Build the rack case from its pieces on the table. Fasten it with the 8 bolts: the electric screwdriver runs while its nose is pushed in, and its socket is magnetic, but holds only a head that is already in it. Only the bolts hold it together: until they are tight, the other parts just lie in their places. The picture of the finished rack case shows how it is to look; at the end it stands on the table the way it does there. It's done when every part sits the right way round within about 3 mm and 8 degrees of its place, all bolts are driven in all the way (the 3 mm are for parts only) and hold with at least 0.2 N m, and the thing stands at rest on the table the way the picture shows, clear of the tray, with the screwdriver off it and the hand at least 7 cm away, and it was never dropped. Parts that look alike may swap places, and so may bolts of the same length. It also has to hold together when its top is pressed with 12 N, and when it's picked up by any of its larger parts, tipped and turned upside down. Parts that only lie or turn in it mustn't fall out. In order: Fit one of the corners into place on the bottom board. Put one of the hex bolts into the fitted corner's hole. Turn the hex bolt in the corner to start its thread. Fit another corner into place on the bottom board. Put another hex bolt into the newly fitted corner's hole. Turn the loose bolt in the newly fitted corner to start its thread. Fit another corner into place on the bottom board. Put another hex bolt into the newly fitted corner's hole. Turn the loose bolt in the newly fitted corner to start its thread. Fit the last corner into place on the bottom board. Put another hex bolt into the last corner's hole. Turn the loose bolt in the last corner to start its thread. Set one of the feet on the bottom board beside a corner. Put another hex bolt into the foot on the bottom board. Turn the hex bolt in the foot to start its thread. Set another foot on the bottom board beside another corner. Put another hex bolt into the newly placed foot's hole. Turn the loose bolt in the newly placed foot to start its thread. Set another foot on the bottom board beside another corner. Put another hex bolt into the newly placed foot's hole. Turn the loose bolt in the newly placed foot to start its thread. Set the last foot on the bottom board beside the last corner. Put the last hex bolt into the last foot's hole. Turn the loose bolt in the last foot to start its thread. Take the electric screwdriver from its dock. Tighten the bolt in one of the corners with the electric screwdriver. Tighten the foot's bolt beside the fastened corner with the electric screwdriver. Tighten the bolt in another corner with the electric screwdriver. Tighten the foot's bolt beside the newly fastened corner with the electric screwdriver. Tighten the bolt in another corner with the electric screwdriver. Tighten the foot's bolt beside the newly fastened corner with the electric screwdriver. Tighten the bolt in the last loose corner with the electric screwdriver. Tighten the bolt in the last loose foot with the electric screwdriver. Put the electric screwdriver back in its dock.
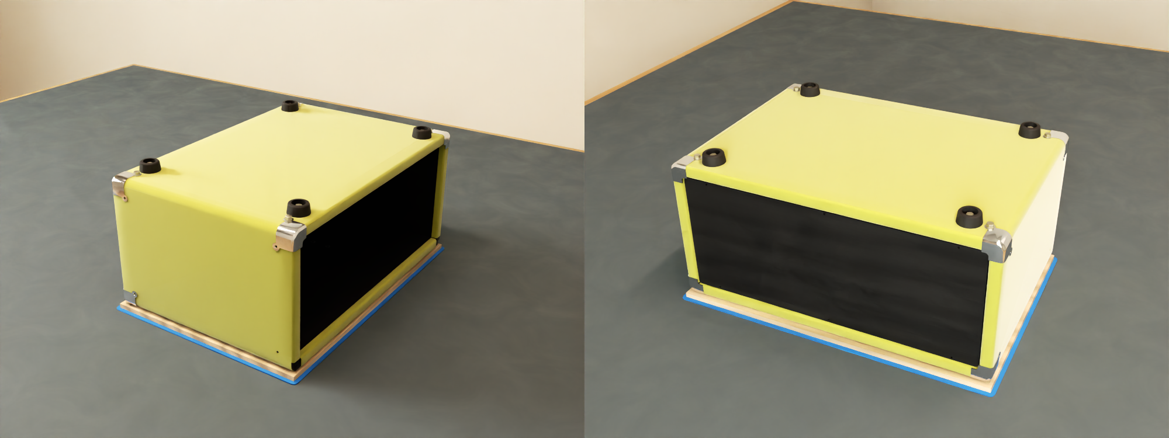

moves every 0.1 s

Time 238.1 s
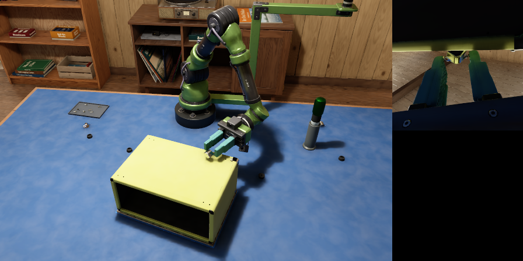C538 R509664434430506428572501430030e520592496

R500506501
hold
R500500500500500500507
R500500500
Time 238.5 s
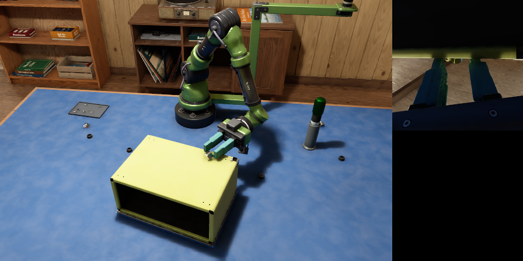C538 R509665434430506429571501430030e521592495

hold
hold
hold
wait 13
R501499501
